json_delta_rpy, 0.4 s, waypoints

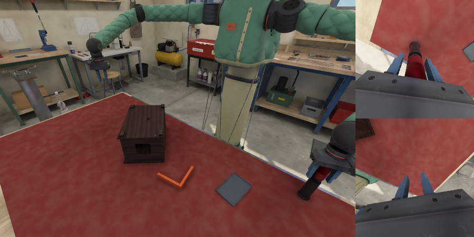R 800 -584 1042, 0 0 -100, 70 -71 0, 30. L 602 627 894, 3 1 -100, 34 -94 0, 56. Base. Camera 1266 454 1434, -63 -53 -56, -65 76 1

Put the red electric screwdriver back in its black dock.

{"right": {"position": {"x": -0.4, "y": 0.0, "z": 0.5}, "rotation": {"roll": 0.1, "pitch": 0.0, "yaw": 0.0}}, "left": {"position": {"x": -0.6, "y": 0.4, "z": 74.2}}, "base": {"forward": 0.0, "left": -0.1, "turn_left": 0.0}}
